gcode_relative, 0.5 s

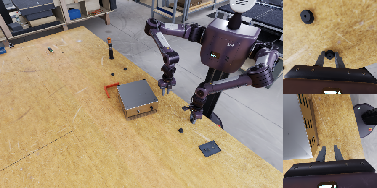R 422 -218 900, 0 0 -100, -83 56 0, 27. L 422 14 772, 0 0 -100, -71 -70 0, 32. Base. Camera 1230 158 1748, -58 -42 -70, -59 81 0

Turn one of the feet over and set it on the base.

T1 G91 G1 X-5.4 Y11.0 Z5.6 A7.2 B-0.5 C2.6 S49.8
T2 G91 G1 X0.1 Y0.0 Z15.3 A-0.7 B-0.1 C0.7 S27.7
